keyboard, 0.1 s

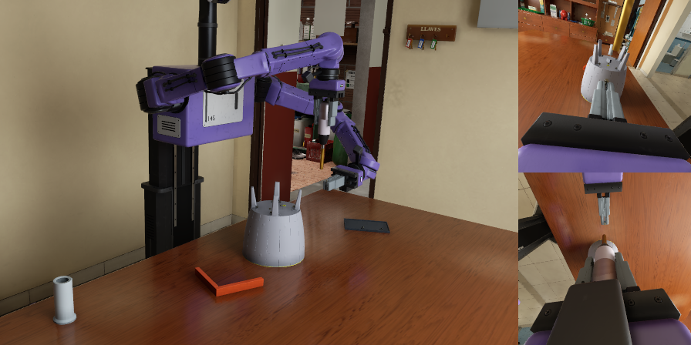R 204 242 1536, 0 100 -1, 80 -1 -60, 35. L 232 445 1558, -70 12 -71, -71 -3 70, 3. Base. Camera 619, 1 26 97, 100 -4 0

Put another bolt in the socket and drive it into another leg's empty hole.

R> x11 L> a7 r5 s5 z3
